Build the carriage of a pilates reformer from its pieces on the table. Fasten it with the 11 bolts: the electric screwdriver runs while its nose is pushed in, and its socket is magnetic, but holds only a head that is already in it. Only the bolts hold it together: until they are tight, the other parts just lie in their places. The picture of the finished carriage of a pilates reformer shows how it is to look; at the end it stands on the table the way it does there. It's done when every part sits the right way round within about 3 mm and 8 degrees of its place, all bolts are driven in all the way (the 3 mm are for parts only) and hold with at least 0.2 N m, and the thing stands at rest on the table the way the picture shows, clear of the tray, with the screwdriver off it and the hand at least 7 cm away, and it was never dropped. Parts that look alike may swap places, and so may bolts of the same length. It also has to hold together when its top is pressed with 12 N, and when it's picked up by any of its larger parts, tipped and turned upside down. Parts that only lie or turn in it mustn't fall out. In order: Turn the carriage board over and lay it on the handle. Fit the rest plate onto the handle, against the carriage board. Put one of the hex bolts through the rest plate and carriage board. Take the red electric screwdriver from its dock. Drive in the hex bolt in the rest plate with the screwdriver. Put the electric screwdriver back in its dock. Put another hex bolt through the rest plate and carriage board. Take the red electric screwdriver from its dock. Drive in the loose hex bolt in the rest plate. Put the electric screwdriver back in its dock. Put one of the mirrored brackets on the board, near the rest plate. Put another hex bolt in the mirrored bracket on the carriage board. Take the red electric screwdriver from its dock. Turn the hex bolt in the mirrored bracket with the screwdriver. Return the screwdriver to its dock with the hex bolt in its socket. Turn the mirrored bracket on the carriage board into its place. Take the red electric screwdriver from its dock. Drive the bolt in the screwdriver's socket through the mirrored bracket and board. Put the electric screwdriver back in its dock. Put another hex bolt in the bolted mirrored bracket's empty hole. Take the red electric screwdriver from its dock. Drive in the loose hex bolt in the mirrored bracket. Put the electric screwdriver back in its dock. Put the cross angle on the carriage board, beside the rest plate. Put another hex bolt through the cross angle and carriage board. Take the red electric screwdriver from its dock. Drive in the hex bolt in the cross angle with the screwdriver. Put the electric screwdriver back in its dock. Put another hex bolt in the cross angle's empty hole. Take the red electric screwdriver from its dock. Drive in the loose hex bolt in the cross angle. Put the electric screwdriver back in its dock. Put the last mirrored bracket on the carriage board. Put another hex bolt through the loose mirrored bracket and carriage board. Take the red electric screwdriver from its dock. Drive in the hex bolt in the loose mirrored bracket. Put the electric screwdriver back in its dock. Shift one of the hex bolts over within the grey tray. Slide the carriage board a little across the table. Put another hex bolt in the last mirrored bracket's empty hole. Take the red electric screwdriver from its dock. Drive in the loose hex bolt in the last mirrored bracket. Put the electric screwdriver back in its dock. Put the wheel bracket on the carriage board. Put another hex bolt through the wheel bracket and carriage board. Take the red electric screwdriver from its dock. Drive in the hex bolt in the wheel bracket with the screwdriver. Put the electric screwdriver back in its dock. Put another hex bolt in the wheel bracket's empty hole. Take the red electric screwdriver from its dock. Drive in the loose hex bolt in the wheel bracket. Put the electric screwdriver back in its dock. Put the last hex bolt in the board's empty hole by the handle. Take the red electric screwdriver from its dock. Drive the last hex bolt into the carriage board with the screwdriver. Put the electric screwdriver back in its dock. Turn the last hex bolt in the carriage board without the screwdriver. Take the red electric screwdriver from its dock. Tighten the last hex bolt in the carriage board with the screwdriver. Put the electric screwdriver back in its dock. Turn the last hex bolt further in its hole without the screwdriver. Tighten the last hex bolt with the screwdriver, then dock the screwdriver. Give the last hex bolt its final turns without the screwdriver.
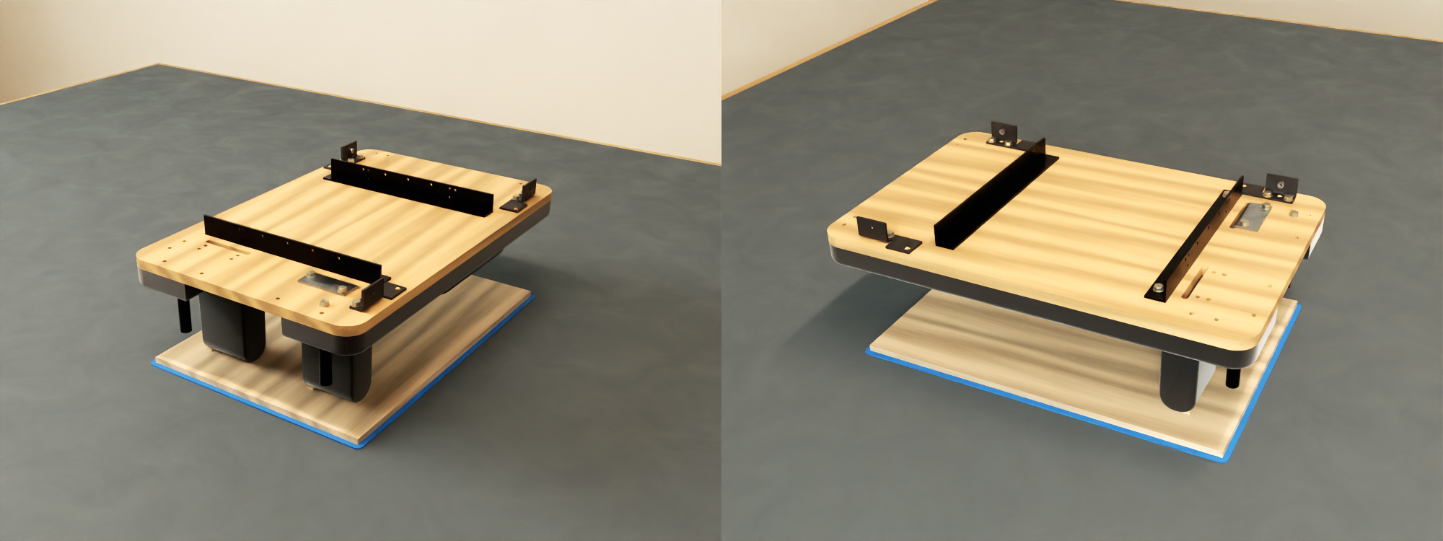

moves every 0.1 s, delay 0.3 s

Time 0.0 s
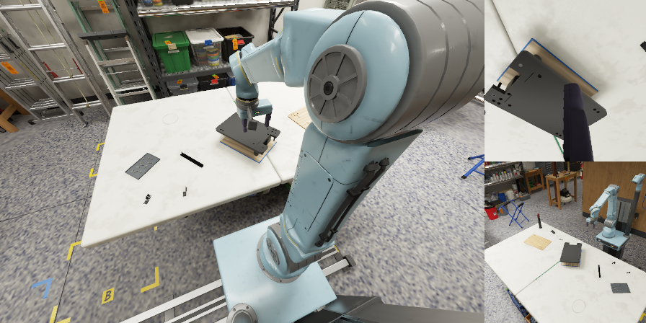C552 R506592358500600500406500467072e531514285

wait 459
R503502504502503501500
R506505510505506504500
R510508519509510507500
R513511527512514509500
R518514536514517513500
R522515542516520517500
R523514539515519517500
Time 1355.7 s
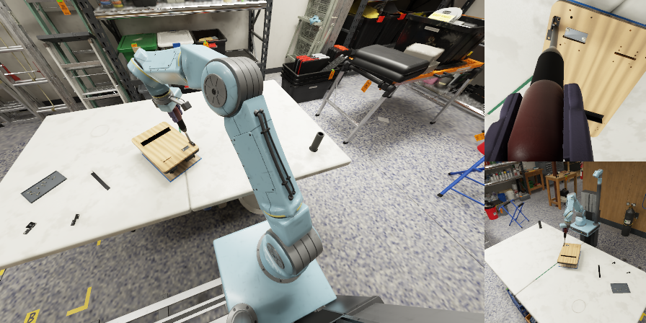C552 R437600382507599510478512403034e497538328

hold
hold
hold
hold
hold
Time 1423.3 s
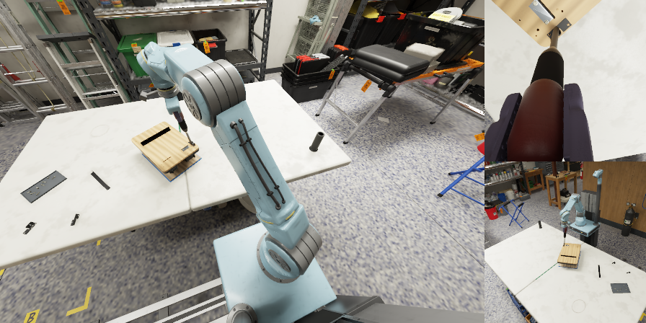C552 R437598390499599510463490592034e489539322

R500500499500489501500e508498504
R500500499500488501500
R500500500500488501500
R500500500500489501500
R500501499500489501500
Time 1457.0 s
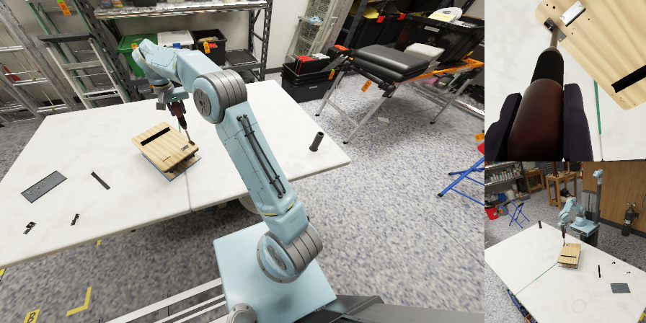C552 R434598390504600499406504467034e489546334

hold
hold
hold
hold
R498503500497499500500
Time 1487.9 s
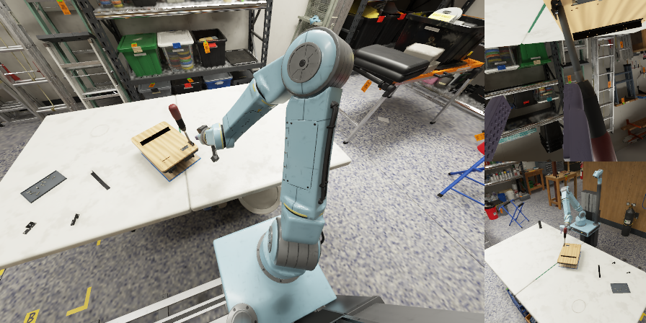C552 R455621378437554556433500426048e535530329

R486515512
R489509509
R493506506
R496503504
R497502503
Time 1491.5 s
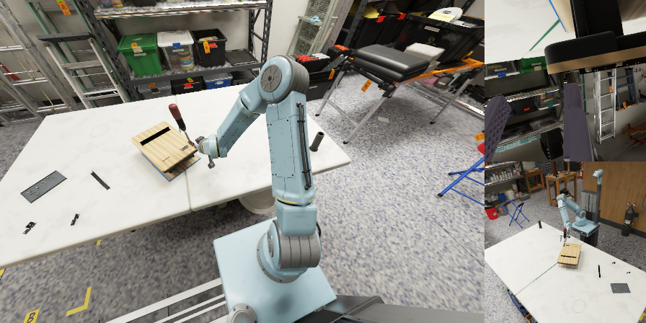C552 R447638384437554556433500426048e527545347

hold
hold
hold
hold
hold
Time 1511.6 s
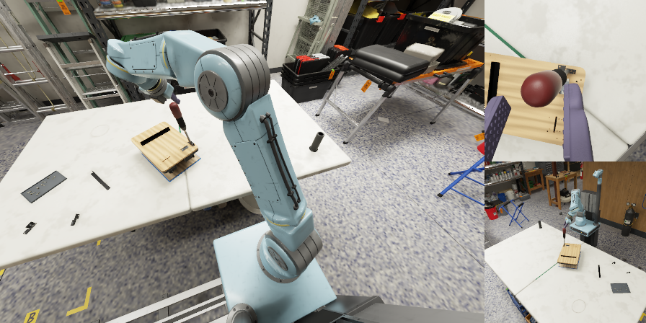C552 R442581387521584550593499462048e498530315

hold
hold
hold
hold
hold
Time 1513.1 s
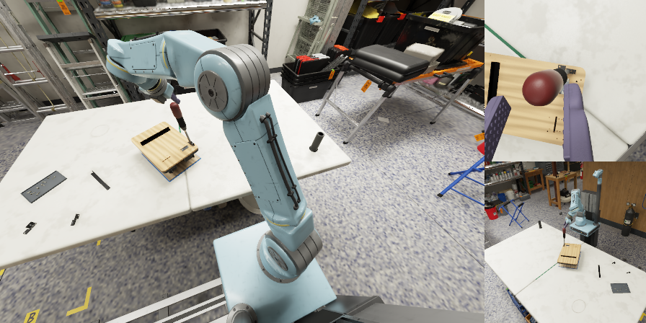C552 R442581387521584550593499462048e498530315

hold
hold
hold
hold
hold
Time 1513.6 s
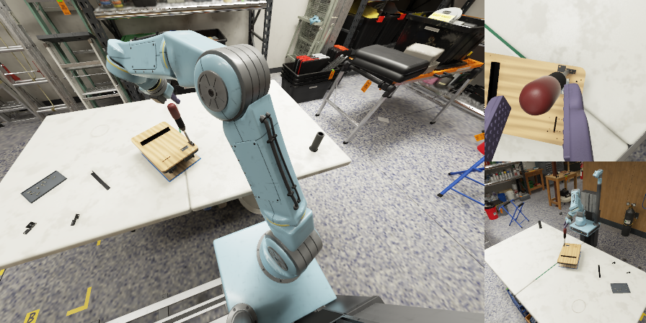C552 R442581387521584550593499462048e498530315

hold
hold
hold
hold
hold
hold
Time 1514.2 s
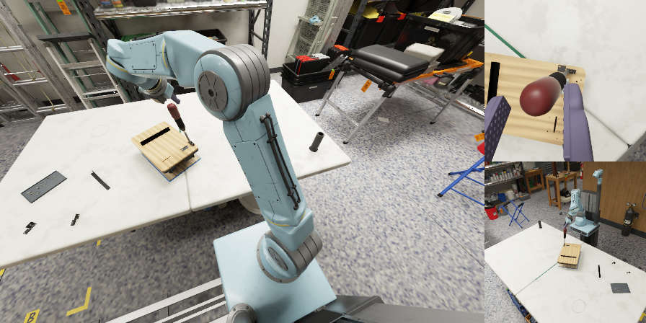C552 R442581387521584550593499462048e498530315

hold
hold
hold
hold
hold
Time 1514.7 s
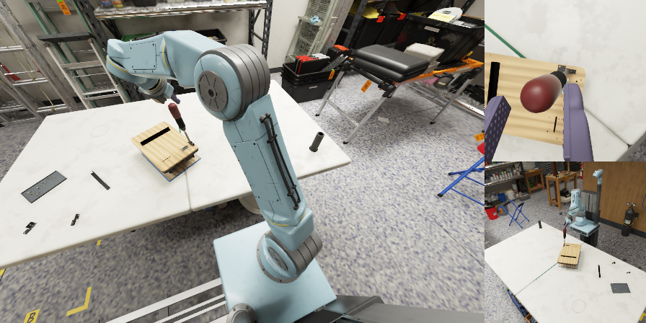C552 R442581387521584550593499462048e498530315

hold
hold
hold
hold
hold
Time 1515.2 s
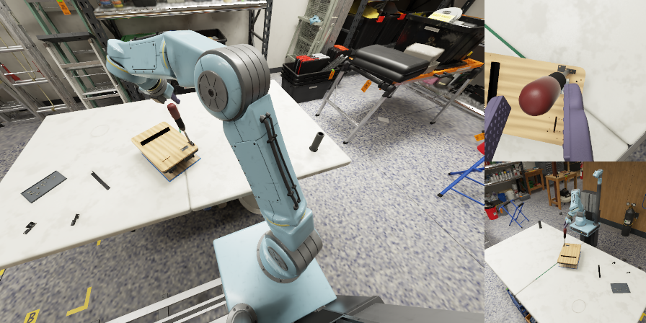C552 R442581387521584550593499462048e498530315

hold
hold
hold
hold
hold
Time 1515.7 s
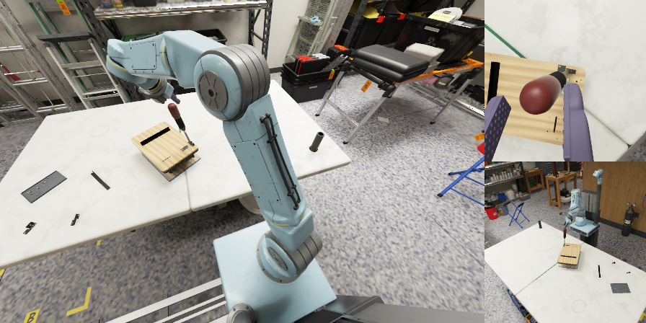C552 R442581387521584550593499462048e498530315

hold
hold
hold
hold
hold
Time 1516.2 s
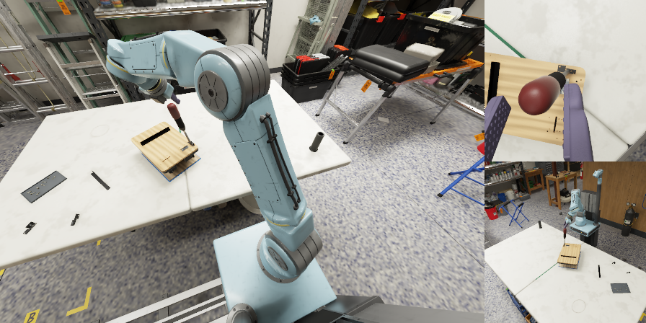C552 R442581387521584550593499462048e498530315

hold
hold
hold
hold
hold
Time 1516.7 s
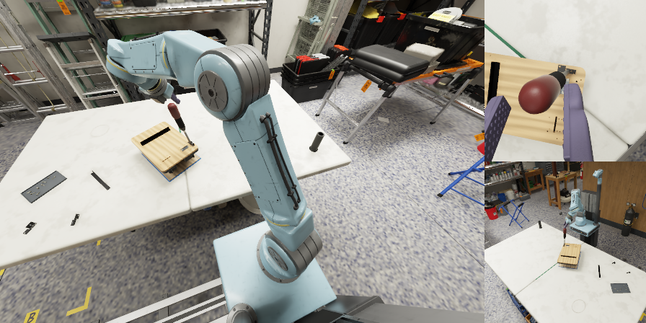C552 R442581387521584550593499462048e498530315

hold
hold
hold
hold
hold
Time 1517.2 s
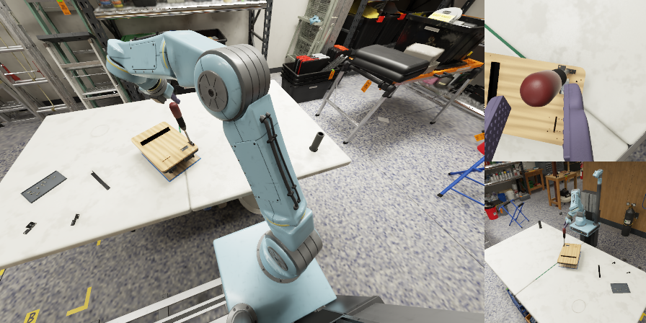C552 R442581387521584550593499462048e498530315

hold
hold
hold
hold
hold
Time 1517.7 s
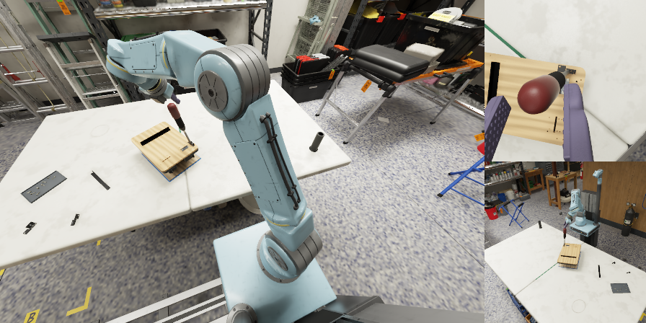C552 R442581387521584550593499462048e498530315

hold
hold
hold
hold
hold
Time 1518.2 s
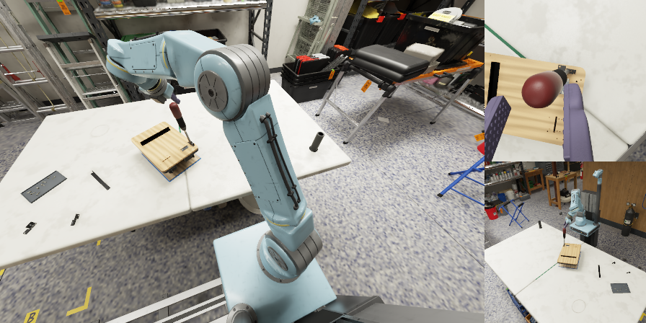C552 R442581387521584550593499462048e498530315

hold
hold
hold
hold
hold
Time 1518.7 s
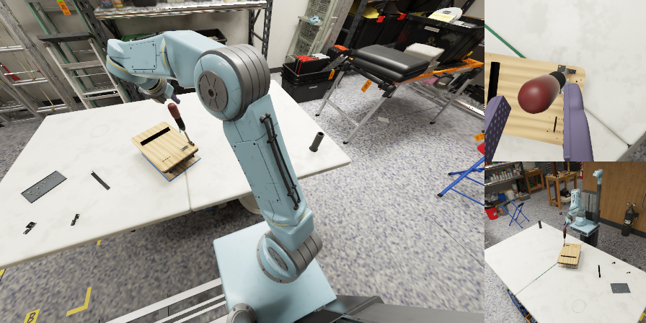C552 R442581387521584550593499462048e498530315

hold
hold
hold
hold
hold
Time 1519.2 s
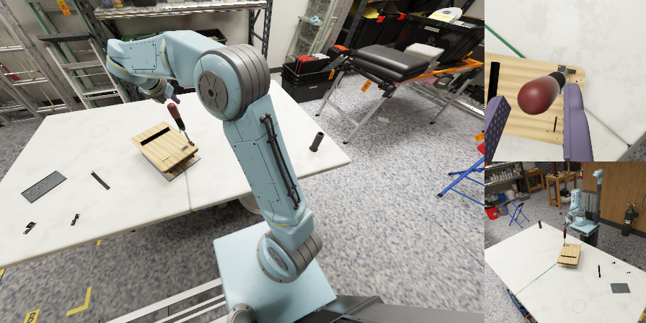C552 R442581387521584550593499462048e498530315

hold
hold
hold
hold
hold
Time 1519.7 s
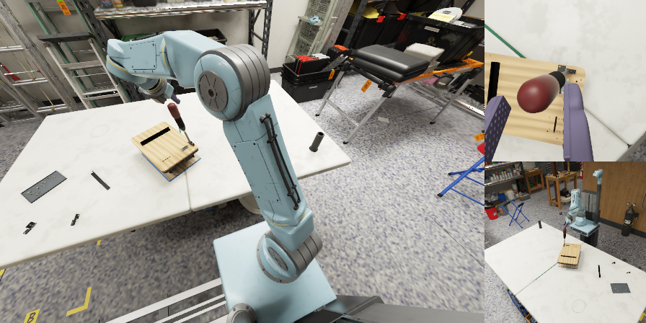C552 R442581387521584550593499462048e498530315

hold
hold
hold
hold
hold
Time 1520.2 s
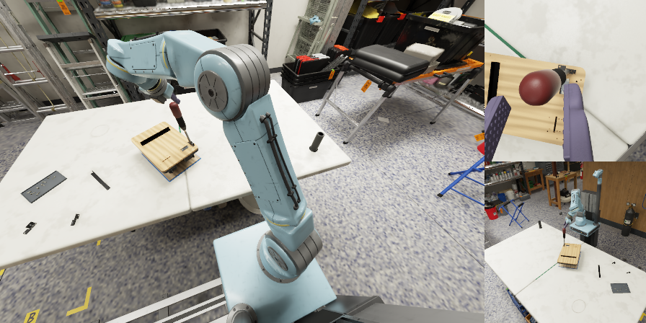C552 R442581387521584550593499462048e498530315

hold
hold
hold
hold
hold
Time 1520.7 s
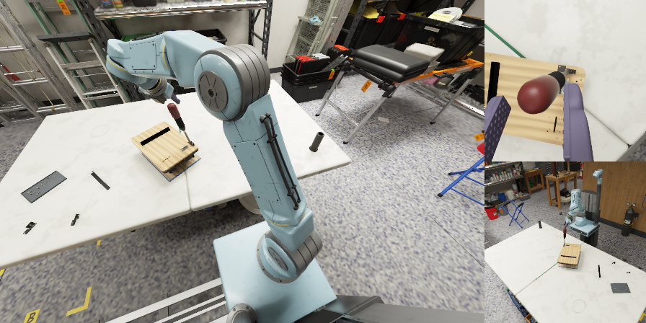C552 R442581387521584550593499462048e498530315

hold
hold
hold
hold
hold
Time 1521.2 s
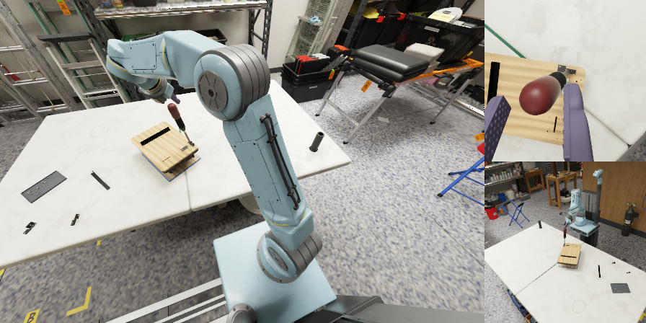C552 R442581387521584550593499462048e498530315

hold
hold
hold
hold
hold
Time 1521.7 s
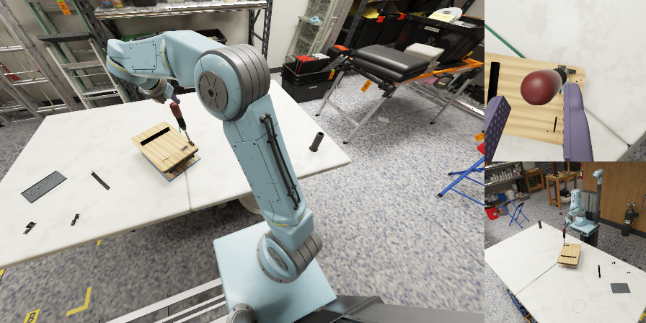C552 R442581387521584550593499462048e498530315

hold
hold
hold
hold
hold
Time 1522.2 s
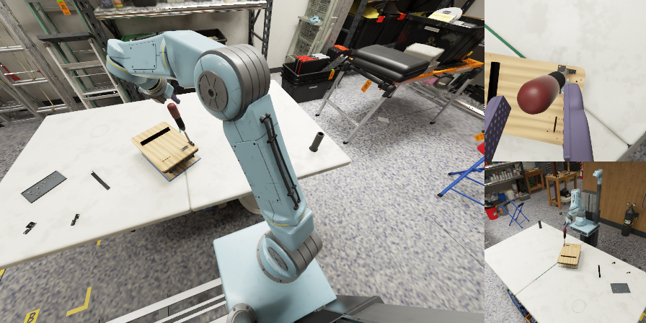C552 R442581387521584550593499462048e498530315

hold
hold
hold
hold
hold
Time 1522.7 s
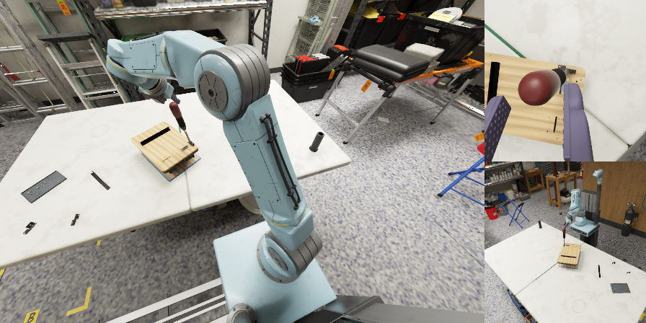C552 R442581387521584550593499462048e498530315

hold
hold
hold
hold
hold
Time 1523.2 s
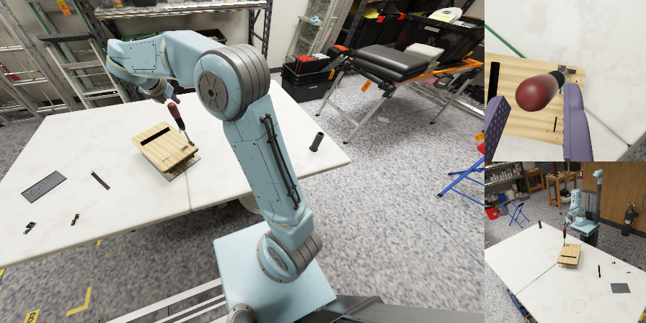C552 R442581387521584550593499462048e498530315

hold
hold
hold
hold
hold
hold
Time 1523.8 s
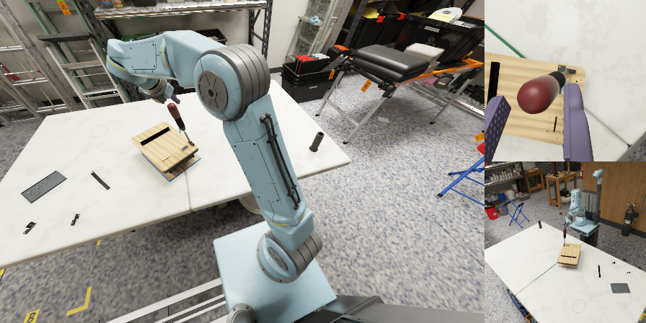C552 R442581387521584550593499462048e498530315

hold
hold
hold
hold
hold
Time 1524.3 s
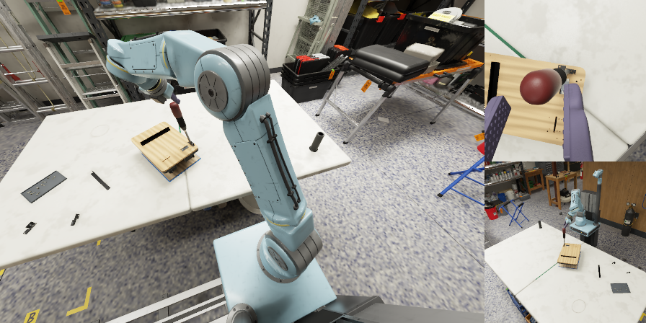C552 R442581387521584550593499462048e498530315

hold
hold
hold
hold
hold
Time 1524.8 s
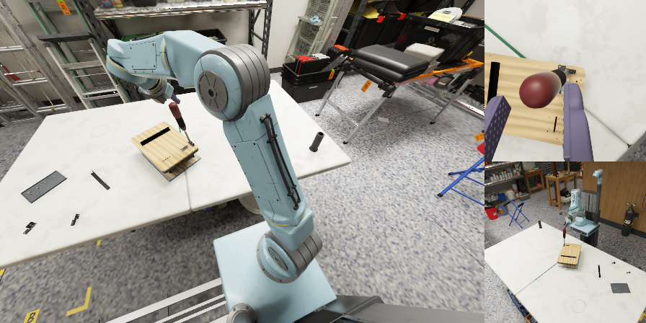C552 R442581387521584550593499462048e498530315

hold
hold
hold
hold
hold
